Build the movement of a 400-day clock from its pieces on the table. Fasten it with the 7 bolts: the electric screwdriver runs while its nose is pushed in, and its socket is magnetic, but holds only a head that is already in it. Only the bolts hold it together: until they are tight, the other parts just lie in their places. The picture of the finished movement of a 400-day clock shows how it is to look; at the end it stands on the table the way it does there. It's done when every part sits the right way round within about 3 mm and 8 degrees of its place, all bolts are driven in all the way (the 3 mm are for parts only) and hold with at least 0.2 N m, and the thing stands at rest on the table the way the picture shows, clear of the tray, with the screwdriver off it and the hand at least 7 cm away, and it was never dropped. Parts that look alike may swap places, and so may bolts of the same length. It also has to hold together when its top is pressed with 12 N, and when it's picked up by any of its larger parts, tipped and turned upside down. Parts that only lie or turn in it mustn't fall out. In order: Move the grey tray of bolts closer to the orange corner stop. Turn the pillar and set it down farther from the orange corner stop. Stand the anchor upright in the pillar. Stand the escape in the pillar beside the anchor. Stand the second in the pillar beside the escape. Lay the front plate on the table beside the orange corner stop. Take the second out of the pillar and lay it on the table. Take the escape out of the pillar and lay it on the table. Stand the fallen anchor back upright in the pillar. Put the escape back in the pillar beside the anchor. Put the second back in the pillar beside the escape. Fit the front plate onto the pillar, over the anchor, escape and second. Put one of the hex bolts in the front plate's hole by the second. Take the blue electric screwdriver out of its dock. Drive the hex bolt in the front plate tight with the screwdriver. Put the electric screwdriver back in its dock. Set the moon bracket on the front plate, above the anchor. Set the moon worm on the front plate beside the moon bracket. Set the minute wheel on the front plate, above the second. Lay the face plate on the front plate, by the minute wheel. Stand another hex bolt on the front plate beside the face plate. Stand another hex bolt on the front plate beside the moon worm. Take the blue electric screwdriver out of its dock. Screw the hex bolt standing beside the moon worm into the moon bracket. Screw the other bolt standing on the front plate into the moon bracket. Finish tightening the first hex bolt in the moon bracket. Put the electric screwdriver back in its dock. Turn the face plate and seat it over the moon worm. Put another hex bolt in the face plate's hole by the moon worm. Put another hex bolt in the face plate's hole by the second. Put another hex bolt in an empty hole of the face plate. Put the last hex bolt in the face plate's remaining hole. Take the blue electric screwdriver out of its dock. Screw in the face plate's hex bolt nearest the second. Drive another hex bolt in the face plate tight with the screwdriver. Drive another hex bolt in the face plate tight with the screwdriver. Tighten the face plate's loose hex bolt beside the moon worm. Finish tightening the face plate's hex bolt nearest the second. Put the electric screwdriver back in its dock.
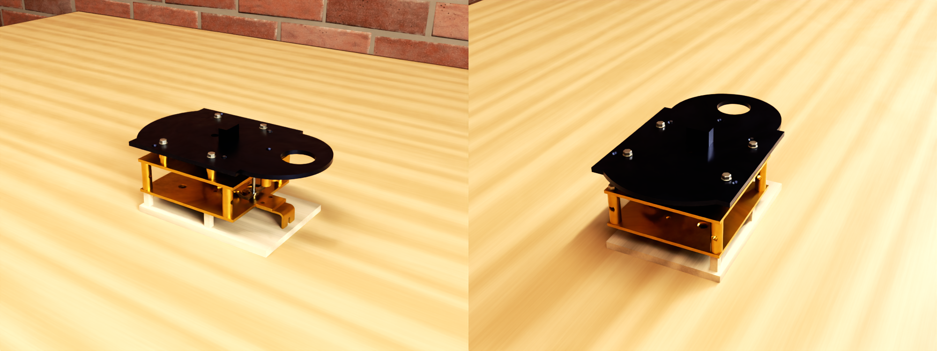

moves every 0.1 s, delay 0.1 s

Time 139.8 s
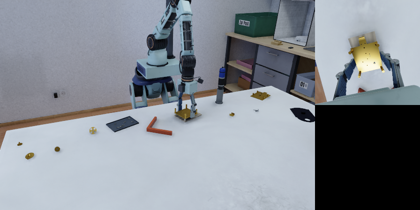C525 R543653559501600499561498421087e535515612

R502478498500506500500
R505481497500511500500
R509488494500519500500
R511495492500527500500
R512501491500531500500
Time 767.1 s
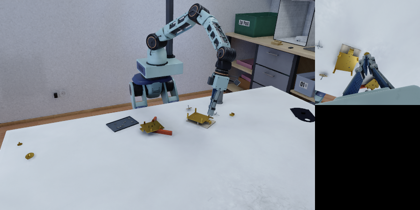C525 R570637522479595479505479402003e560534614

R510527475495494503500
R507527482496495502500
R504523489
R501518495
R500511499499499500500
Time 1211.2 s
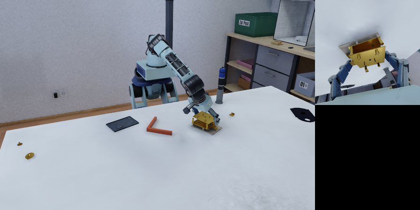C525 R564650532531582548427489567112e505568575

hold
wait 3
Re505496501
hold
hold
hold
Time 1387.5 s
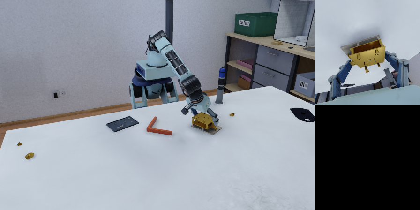C525 R562651531534583545427494568112e506563576

R500500500
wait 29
R500500500500499501500
R501500499500497501500
hold
hold
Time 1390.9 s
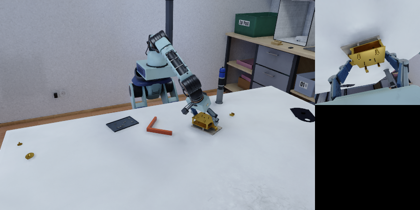C525 R562651531533583545426493566112e507564576

hold
hold
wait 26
R500500501500501500500
R499500501
hold
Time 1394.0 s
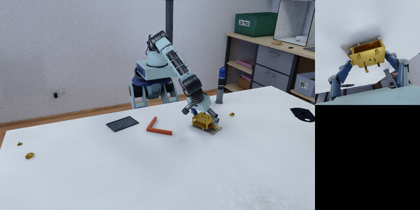C525 R562651531533583545426494567112e507564576

hold
hold
hold
hold
hold
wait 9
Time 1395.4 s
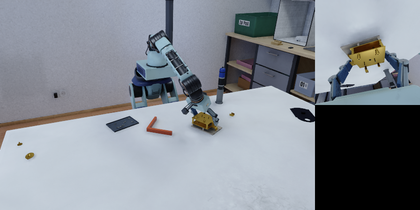C525 R562651531533583545426494567112e507563576

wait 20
R500500500499500499500
R500501500498500498500
hold
hold
hold
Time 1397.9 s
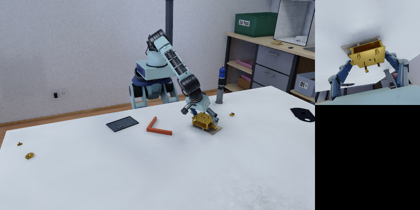C525 R562651531535583544426496567112e505562577

hold
hold
hold
hold
hold
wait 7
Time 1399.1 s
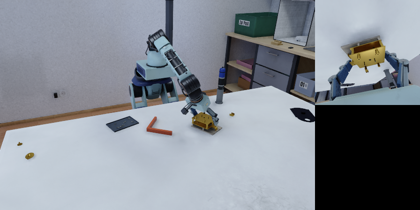C525 R562651531535583544426496567112e505562577

hold
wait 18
R500500500500500501500
R500500500501500501500
R500499500501500502500
R500499500501500502500
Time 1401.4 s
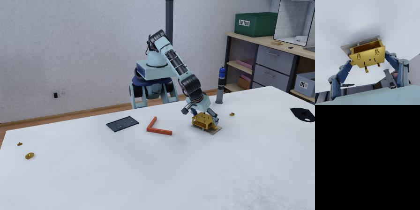C525 R562651531534583544426494567112e506563577

hold
R500500500
hold
hold
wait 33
R500500500501499499500
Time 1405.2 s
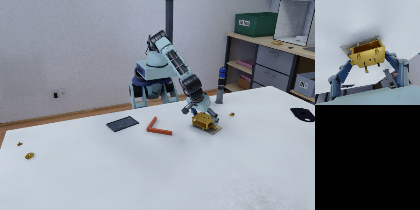C525 R562651531533583545426493567112e507563576

R501500499
hold
R501500500
hold
hold
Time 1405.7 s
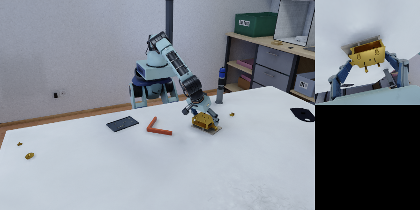C525 R562651531533582546425493566112e507565576

hold
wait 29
R500501500499500499500
R500501500498500498500
hold
hold
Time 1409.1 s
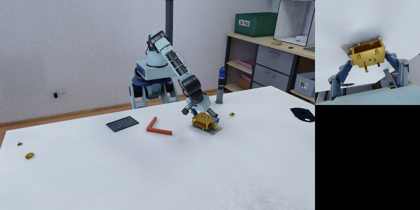C525 R562651531535583545425495566112e506563576

hold
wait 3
R500501500
hold
hold
hold
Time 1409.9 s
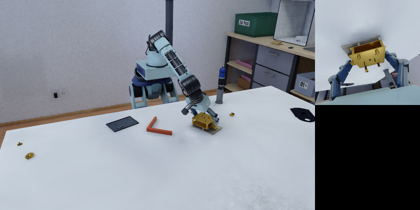C525 R562651531535582545425496566112e506563576

hold
hold
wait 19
R500500500501501501500
hold
R500499500501501502500
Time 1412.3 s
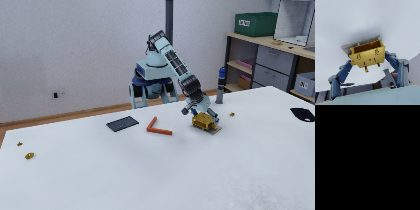C525 R562651531534582545426495567112e506563576

hold
hold
R500500500
hold
hold
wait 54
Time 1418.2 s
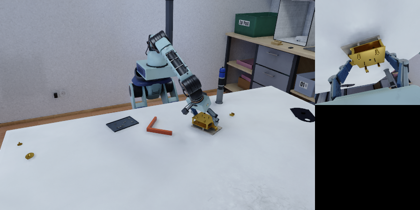C525 R562651531534583545426493567112e507564576

hold
hold
hold
hold
hold
hold
hold
hold
hold
hold
hold
hold
hold
hold
hold
hold
hold
hold
hold
hold
hold
hold
hold
hold
hold
hold
hold
hold
hold
hold
R500500500501500501500
hold
R500500500
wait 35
R500500501
hold
R501499502
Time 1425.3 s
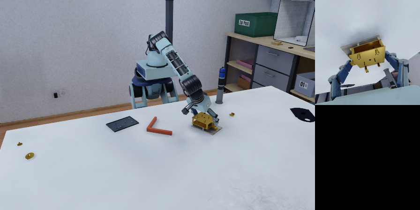C525 R562651531533583546426493567112e507564576

hold
R501500501
hold
R501500501
hold
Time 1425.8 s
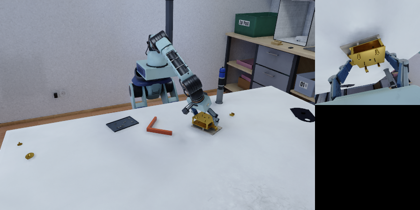C525 R563651531533583546426492567112e507564576

R501500502
hold
R501500502
hold
hold
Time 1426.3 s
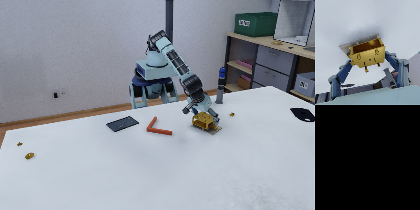C525 R563651532533583546426492567112e507563577

hold
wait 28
R500500500501500501500
R500500500502500502500
hold
R500500500501500501500
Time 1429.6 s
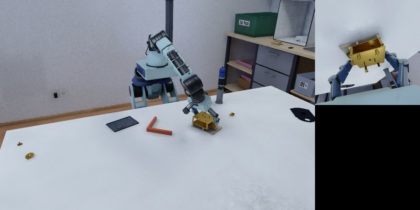C525 R563650532532582547426491567112e508564576

R500500500502500501500
hold
R500500500501500501500
hold
hold
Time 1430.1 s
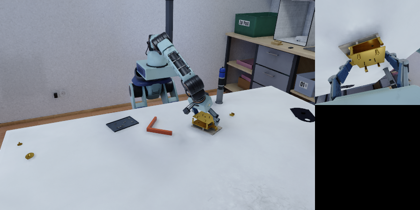C525 R563650532531582548426488567112e510566576

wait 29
R500500500500500500500
R500500501499500500500
hold
hold
hold
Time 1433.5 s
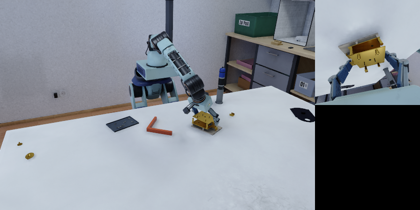C525 R563650532531582548426489567112e509565576

hold
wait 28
R500500499
hold
R499500499
R499500499
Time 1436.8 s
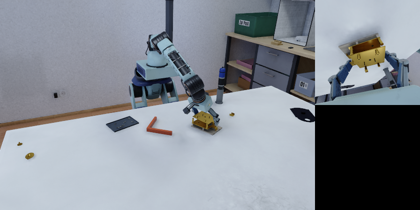C525 R563650532531582548426489567112e509565576

R499500498
hold
hold
R499500500
R499500499
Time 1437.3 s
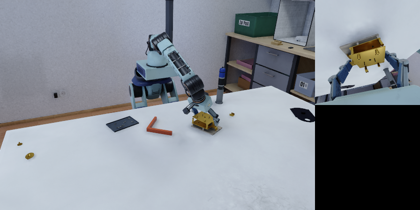C525 R563650531531582548426489567112e509566576

hold
hold
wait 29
R500499500
R500498500
R499497499
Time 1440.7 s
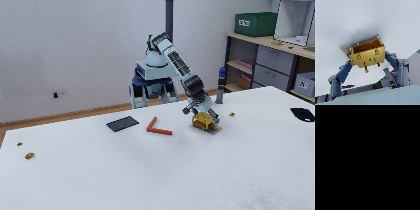C525 R563650531531582548426489567112e510566576

R499497499
R498498498
R498499497
R498500498
R499500499
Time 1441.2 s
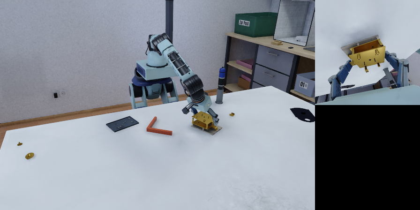C525 R562649530531582548426489567112e510566576

R500499501
R501498502
R502497502
R502495502
R502490502
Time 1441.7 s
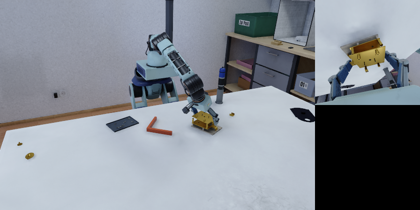C525 R562649531531582548426489567112e509566576

R501485501
R500486500
R499490500
R499495500
hold
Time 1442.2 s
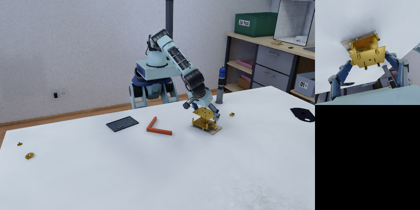C525 R563643531531582548426489567112e509562577

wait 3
R501499501
R503496502501500499500
R507492505501500498500
R514488509501501496500
R522485514502501495500
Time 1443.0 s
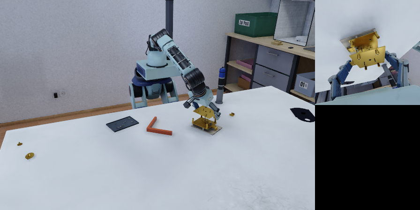C525 R564642532532582548426489567112e509561577

R530486519503500493500
R534489522504500491500
R534496523504501491500
R529504520504501492500
R522514514503500494500
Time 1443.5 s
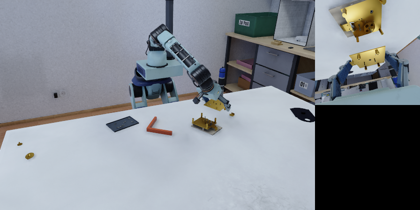C525 R580637543543574552426495567112e508556578

R515520509502500496500
R508521504
R502519501
R500514499
R499509500
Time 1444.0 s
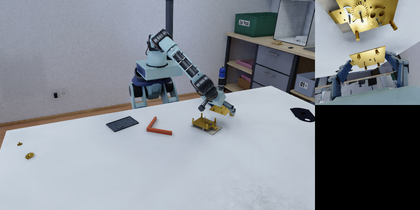C525 R587645547547569555426498567112e510563577

hold
hold
R500499499
hold
hold
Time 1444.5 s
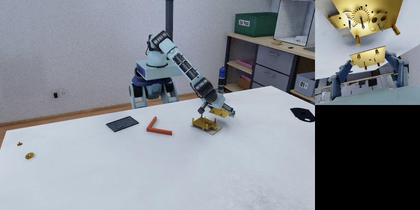C525 R587649547547569554426498567112e510564577

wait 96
R498498499
R496496498
R492492495
R488489492
R483489489499500501500
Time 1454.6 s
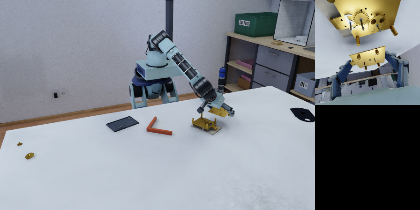C525 R585647546547570554426498567112e509563577

R478491487499500503500
R476494485498500506500
R474498484498499508500
R475501484497499508500
R476504485497499508500
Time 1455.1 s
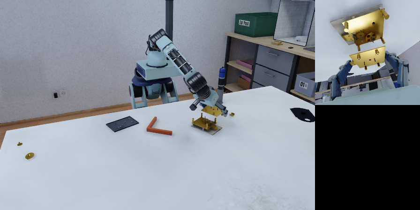C525 R573643538541575552426494567112e508562577

R479505486497499507500
R484507490498500506500
R489508493498500504500
R494507497
R497505499499500501500
